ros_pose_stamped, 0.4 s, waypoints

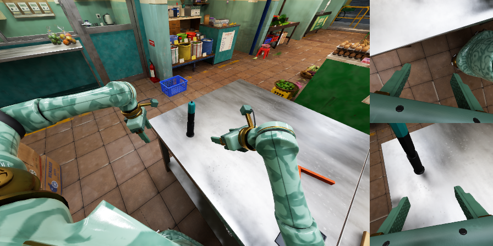R 506 12 176, 48 51 -71, 75 -66 3, 80. L 422 322 136, 10 -18 -98, -87 -50 0, 72. Base. Head 23 46. Camera 163 32 561, 64 27 -72, 39 -92 0
right_pose: {position: {x: 0.5056, y: 0.0125, z: 0.1760}, orientation: {x: -0.840, y: -0.384, z: -0.354, w: 0.143}}
right_gripper: {position: 0.0797}
left_pose: {position: {x: 0.4218, y: 0.3223, z: 0.1361}, orientation: {x: 0.862, y: -0.497, z: 0.089, w: 0.053}}
left_gripper: {position: 0.0716}
base: {forward: 0.0000, left: 0.0000, turn_left: 0.000}
head: {pan: 0.404, tilt: 0.796}

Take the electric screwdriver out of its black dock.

right_pose: {position: {x: 0.5379, y: 0.1350, z: 0.1906}, orientation: {x: -0.808, y: -0.336, z: -0.447, w: 0.185}}
left_pose: {position: {x: 0.4217, y: 0.3222, z: 0.1361}, orientation: {x: 0.862, y: -0.497, z: 0.089, w: 0.053}}
head: {pan: 0.406, tilt: 0.795}
